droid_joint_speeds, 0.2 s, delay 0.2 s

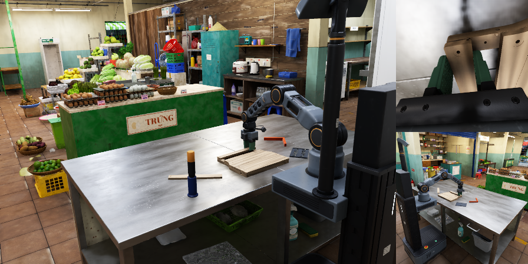R joints 8 59 67 0 55 -99, 633 -85 795, -1 -1 -100, -100 -3 1, 33. Torso joints 455. Base. Camera -700 1111 1415, 81 -51 -28, -54 -84 -4

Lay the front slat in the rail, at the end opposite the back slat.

[0.00, 0.00, 0.00, 0.00, 0.00, 0.00, 0.49, 0.000, 0.000, 0.000, 0.00]
